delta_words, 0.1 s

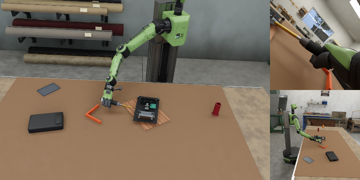R -147 1170 1315, -18 83 -53, 2 -54 -84, 0, tips 35 64 103, 20 38 68, 5 37 67, -10 34 61. Base. Camera 1953, 3 60 80, 100 -4 0

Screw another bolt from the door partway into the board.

R right 3 down 1 away 2 tipaway 0t499501500i500507490m500509492r500509492
